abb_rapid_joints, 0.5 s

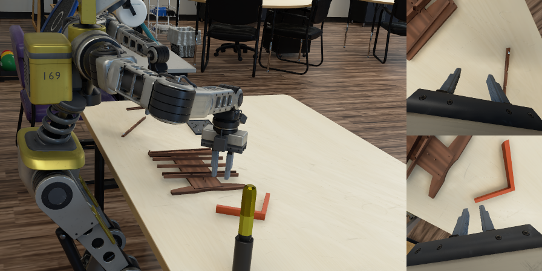R joints 96 81 -109 125 -97 79 -5, 330 -329 871, -1 0 -100, 77 -64 -1, 24. L joints 83 65 -99 130 -102 80 -79, 325 231 853, 1 -1 -100, -58 82 -1, 60. Torso joints 381. Base. Camera -263 -1587 1481, 37 86 -34, 93 -37 7
T_ROB_R: MoveAbsJ [96.3,81.1,-108.6,125.2,-96.6,79.4,-5.3], vmax, fine, tool0;
T_ROB_R: g_MoveTo 24.4;
T_ROB_L: MoveAbsJ [83.0,65.2,-98.9,130.0,-102.3,79.8,-78.7], vmax, fine, tool0;
T_ROB_L: g_MoveTo 59.5;
Set_torso [380.8];
Set_base [0.0,0.0,0.0];

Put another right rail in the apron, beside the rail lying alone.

T_ROB_L: MoveAbsJ [82.0,87.2,-96.8,127.9,-99.5,78.6,-89.0], vmax, fine, tool0;
Set_base [-0.1,0.0,0.0];
